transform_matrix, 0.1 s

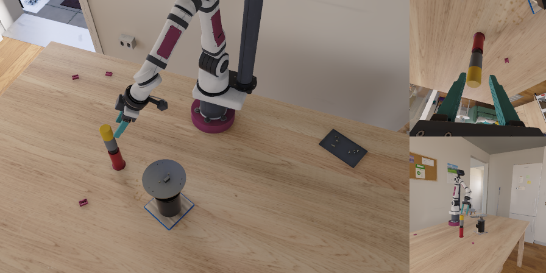R 315 -196 237, 15 -47 -87, 93 36 -3, 43. Camera 844 283 1118, -54 -20 -82, -34 94 -1
matrix: -0.328 0.933 0.149 0.315 0.809 0.359 -0.465 -0.196 -0.488 -0.032 -0.873 0.237; gripper: 0.043

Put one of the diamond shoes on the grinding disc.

matrix: -0.344 0.928 0.144 0.351 0.814 0.371 -0.448 -0.219 -0.469 -0.037 -0.883 0.260; gripper: 0.027
